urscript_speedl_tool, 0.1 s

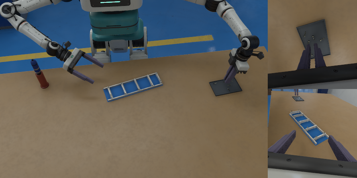R -250 1067 957, 85 42 -32, -35 0 -93, 109. L 439 1114 924, -19 98 -1, 7 0 -100, 12. Base. Camera 1920, -4 78 62, 100 5 0

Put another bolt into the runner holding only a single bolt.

speedl(in_tool([0.000, 0.000, 0.000, 0.00, 0.00, 0.00]), a=5) # right
rq_move(37) # right
speedl(in_tool([0.086, 0.023, 0.021, -0.10, 0.15, -0.58]), a=5) # left
rq_move(231) # left
set_base([0.000, 0.000, 0.00])
